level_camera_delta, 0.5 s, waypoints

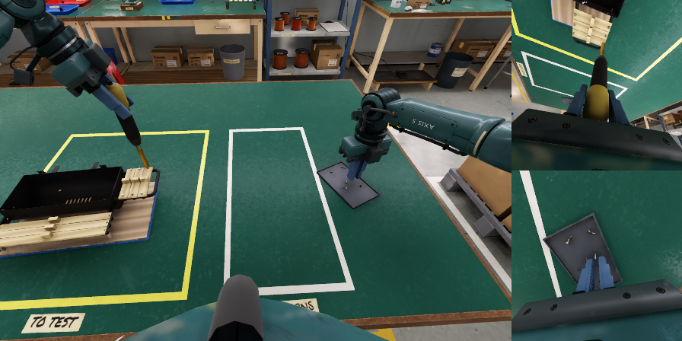R 269 486 469, 1 100 -4, 96 1 29, 10. L -272 271 457, 42 90 10, -22 0 98, 35. Base. Camera 515, 0 71 71, 100 0 0

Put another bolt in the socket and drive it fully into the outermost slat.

R500500500500500500501 L497501499499500499465 B500500500
